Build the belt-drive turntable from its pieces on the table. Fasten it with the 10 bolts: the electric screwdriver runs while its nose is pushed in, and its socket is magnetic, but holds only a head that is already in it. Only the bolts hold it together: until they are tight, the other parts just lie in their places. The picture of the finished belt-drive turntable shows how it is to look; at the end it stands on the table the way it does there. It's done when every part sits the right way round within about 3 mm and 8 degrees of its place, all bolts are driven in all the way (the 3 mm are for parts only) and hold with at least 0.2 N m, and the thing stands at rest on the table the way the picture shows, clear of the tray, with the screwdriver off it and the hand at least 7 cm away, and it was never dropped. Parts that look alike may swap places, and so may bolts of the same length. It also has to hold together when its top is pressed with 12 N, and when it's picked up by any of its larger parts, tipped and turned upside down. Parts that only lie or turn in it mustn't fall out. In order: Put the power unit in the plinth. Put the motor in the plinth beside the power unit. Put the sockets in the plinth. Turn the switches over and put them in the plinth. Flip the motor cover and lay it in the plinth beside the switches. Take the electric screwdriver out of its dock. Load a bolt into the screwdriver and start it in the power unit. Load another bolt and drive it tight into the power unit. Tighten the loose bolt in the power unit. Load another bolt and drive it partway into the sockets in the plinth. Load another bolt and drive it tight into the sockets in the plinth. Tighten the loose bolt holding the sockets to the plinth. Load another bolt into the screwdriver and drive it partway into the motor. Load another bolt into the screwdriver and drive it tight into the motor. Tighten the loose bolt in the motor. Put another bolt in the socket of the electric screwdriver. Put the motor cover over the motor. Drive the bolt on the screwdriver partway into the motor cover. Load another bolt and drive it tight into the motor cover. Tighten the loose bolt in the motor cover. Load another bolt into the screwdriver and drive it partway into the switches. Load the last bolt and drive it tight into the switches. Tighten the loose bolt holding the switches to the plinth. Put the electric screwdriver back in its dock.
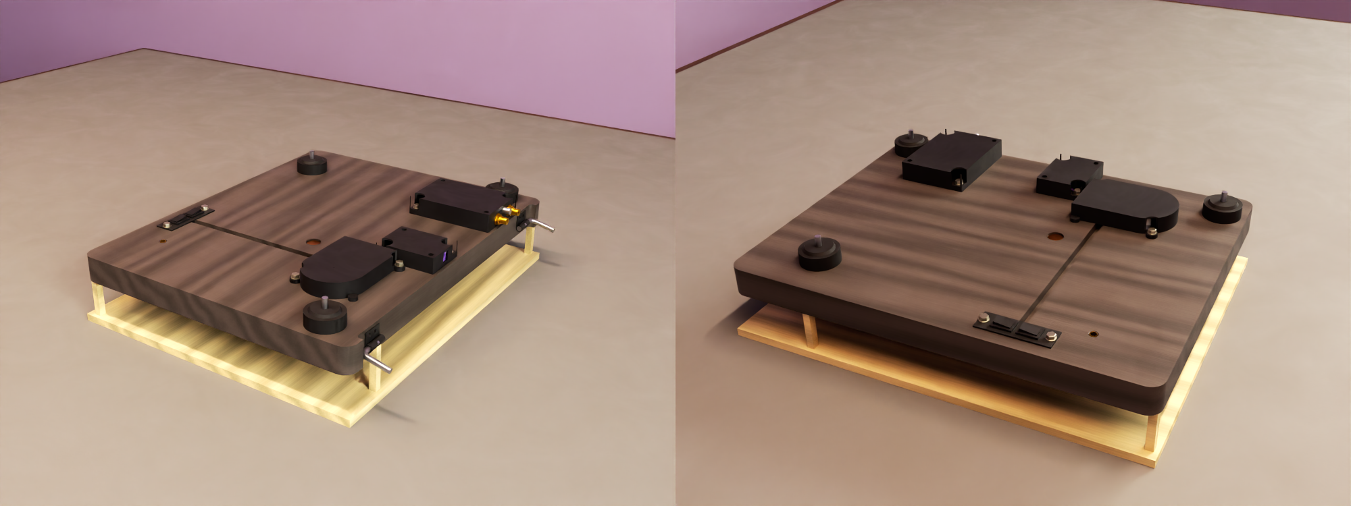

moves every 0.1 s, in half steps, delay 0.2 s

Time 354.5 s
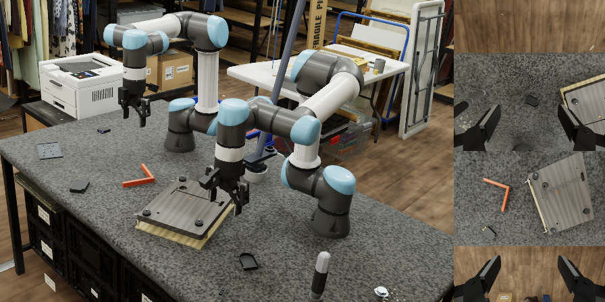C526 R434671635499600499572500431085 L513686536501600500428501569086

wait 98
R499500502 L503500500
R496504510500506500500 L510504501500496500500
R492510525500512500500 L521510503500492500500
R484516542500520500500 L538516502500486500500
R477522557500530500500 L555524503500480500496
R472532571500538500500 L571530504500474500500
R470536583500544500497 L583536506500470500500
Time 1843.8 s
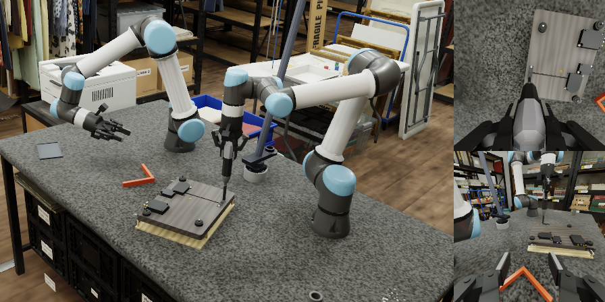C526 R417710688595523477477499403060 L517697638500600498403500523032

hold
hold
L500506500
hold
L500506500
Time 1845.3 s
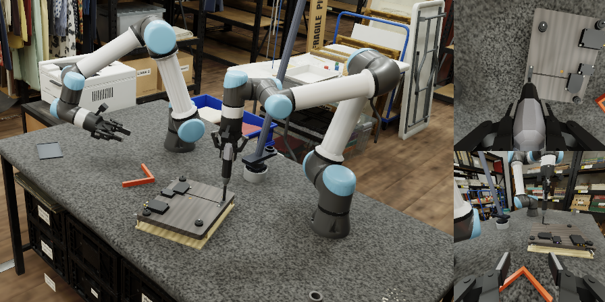C526 R417710688595523477477499403060 L517698638500600498403501523032

L500506500
hold
hold
hold
L500506500
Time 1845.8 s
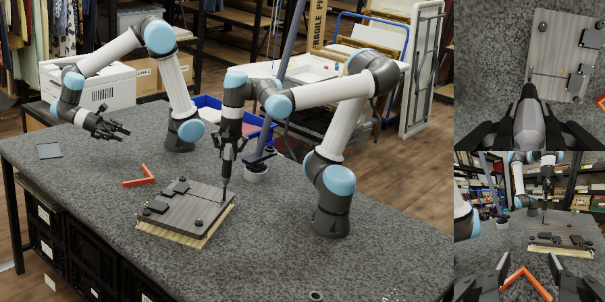C526 R417710688595523477477499403060 L517698638500600498403501523032

hold
hold
hold
L500506500
hold
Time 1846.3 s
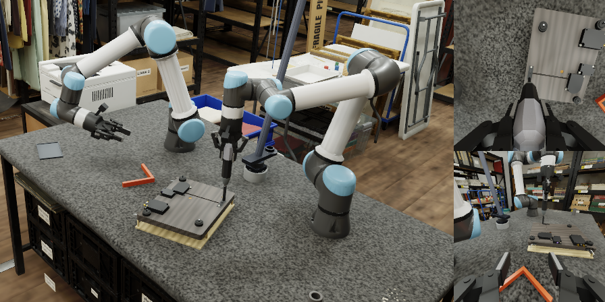C526 R417710688595523477477499403060 L517699638500600498403501523032

hold
hold
hold
hold
hold
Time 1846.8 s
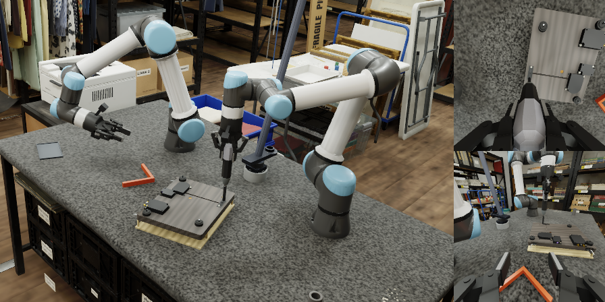C526 R417710688595523477477499403060 L517699638500600498403501523032

hold
hold
hold
hold
hold
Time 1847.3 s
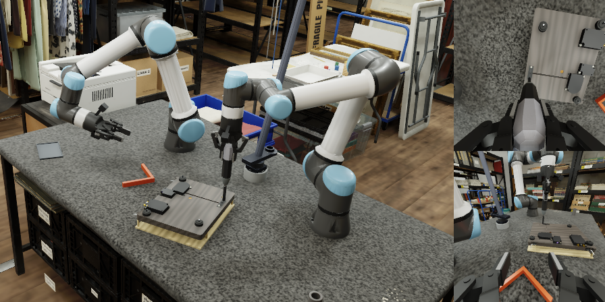C526 R417710688595523477477499403060 L517699638500600498403501523032

hold
hold
hold
hold
hold
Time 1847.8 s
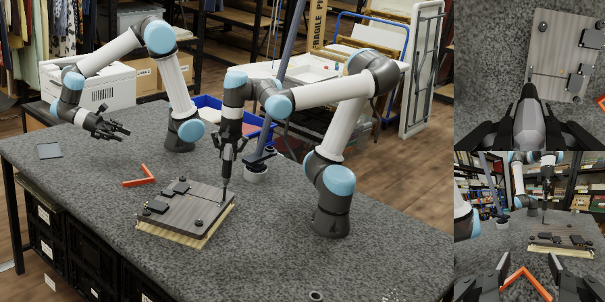C526 R417710688595523477477499403060 L517699638500600498403501523032

hold
hold
hold
hold
hold
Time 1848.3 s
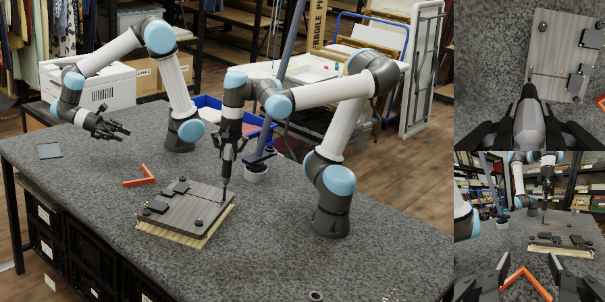C526 R417710688595523477477499403060 L517699638500600498403501523032

hold
hold
hold
hold
hold
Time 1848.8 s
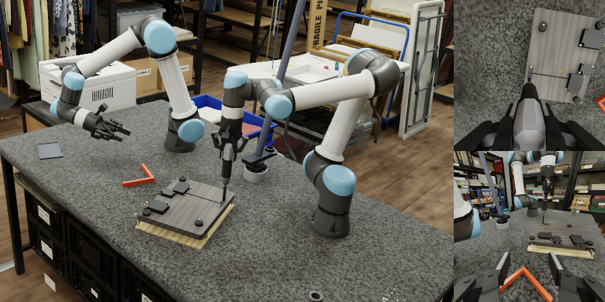C526 R417710688595523477477499403060 L517699638500600498403501523032

hold
hold
hold
hold
hold
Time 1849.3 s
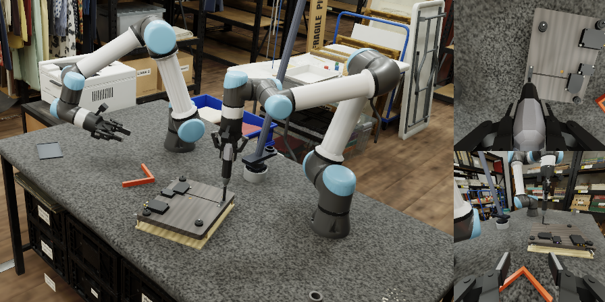C526 R417710688595523477477499403060 L517699638500600498403501523032

hold
hold
hold
hold
hold
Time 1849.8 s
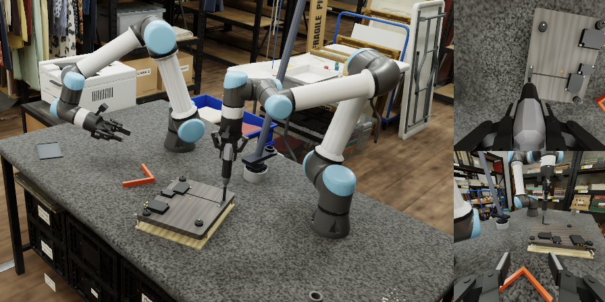C526 R417710688595523477477499403060 L517699638500600498403501523032

hold
hold
hold
hold
hold
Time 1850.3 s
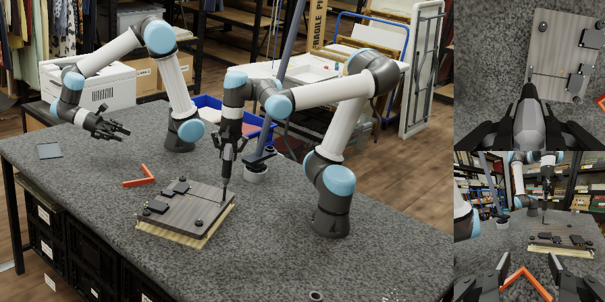C526 R417710688595523477477499403060 L517699638500600498403501523032

hold
hold
hold
hold
hold
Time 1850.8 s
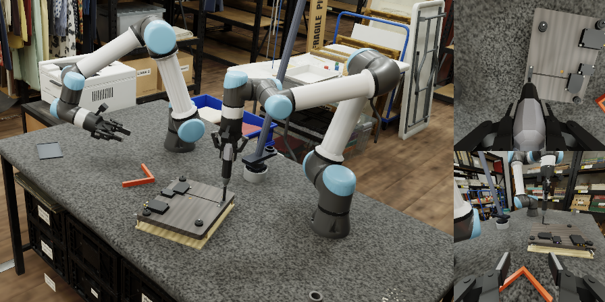C526 R417710688595523477477499403060 L517699638500600498403501523032

hold
hold
hold
hold
hold
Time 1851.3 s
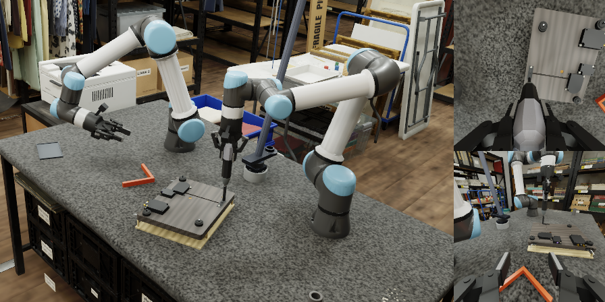C526 R417710688595523477477499403060 L517699638500600498403501523032

hold
hold
hold
hold
hold
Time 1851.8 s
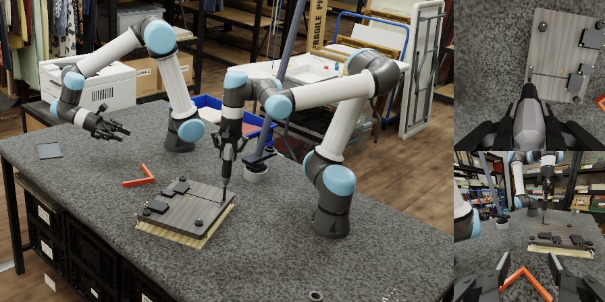C526 R417710688595523477477499403060 L517699638500600498403501523032

hold
hold
hold
hold
hold
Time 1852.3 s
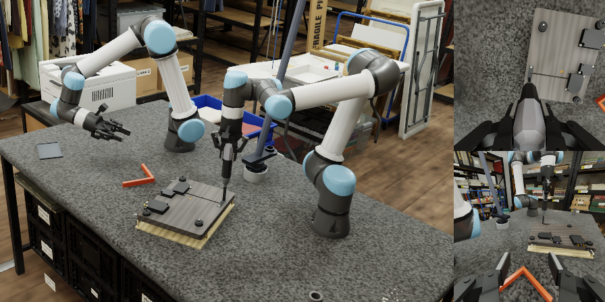C526 R417710688595523477477499403060 L517699638500600498403501523032

hold
hold
hold
hold
hold
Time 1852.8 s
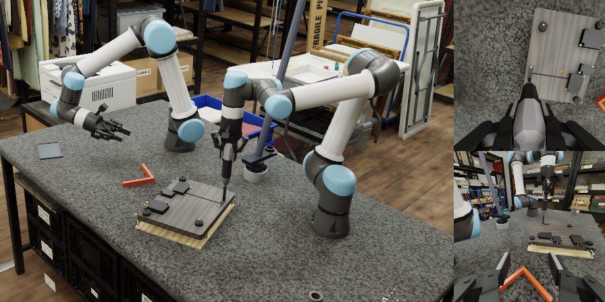C526 R417710688595523477477499403060 L517699638500600498403501523032

hold
hold
hold
hold
hold
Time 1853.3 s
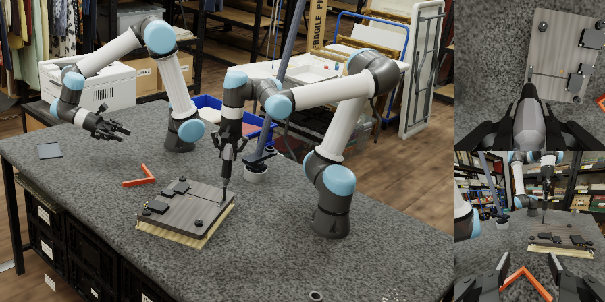C526 R417710688595523477477499403060 L517699638500600498403501523032

hold
hold
hold
hold
hold
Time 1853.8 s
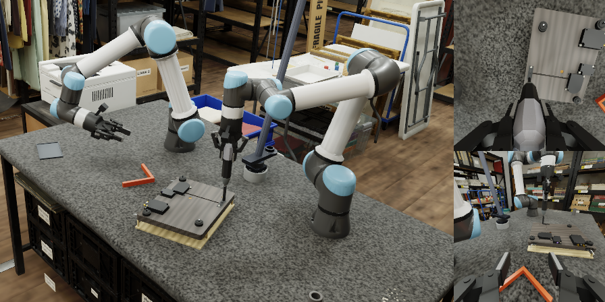C526 R417710688595523477477499403060 L517699638500600498403501523032

hold
hold
hold
hold
hold
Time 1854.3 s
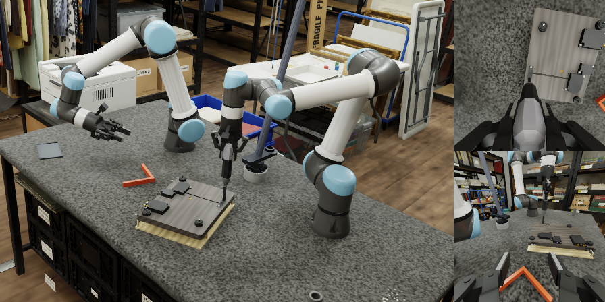C526 R417710688595523477477499403060 L517699638500600498403501523032

hold
hold
hold
hold
hold
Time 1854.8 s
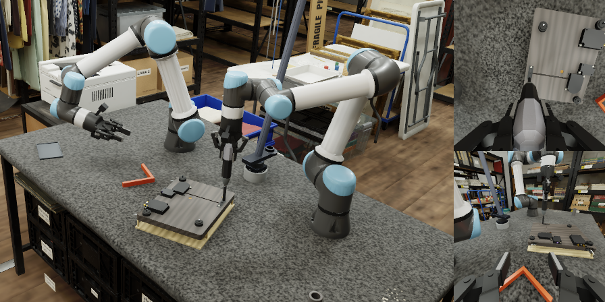C526 R417710688595523477477499403060 L517699638500600498403501523032

hold
hold
hold
hold
hold
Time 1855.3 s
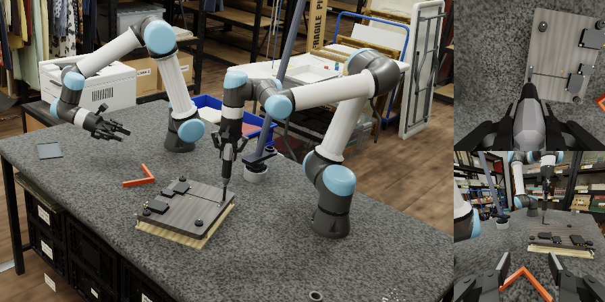C526 R417710688595523477477499403060 L517699638500600498403501523032

hold
hold
hold
hold
hold
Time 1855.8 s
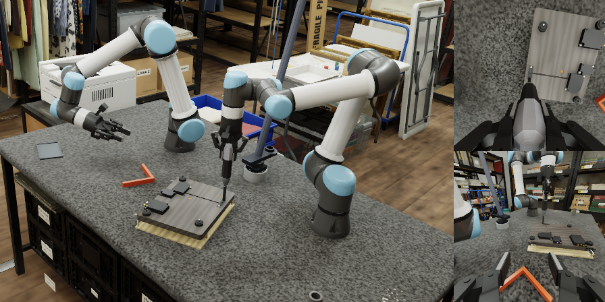C526 R417710688595523477477499403060 L517699638500600498403501523032

L500500500
L500494500
L500488497
L497482492
L492478482498500499500
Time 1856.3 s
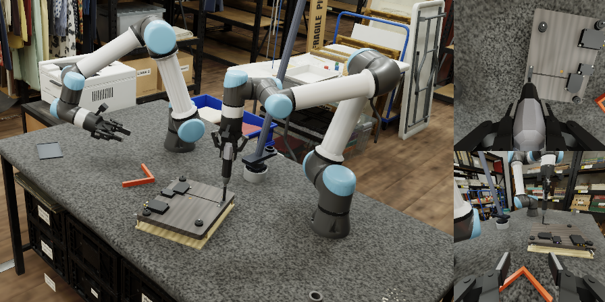C526 R417710688595523477477499403060 L517698638500600498403501523032

L488482471
L485490463
L485496463
L488498471
L492496482
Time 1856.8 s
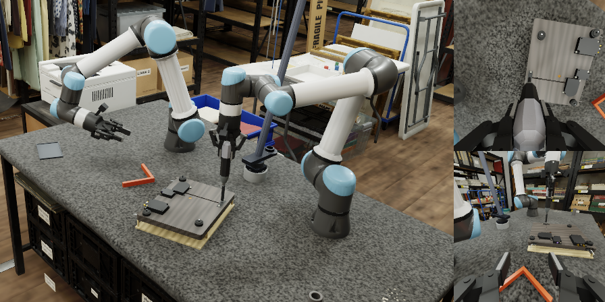C526 R417710688595523477477499403060 L514694632501600498403501523032

L495498490
L500500497
L500502500
L499502502
hold
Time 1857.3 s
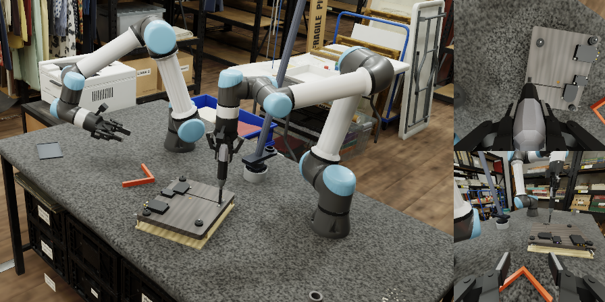C526 R417710688595523477477499403060 L513695627501600498403501523032

L500500500
L500502500
hold
L502500501
hold
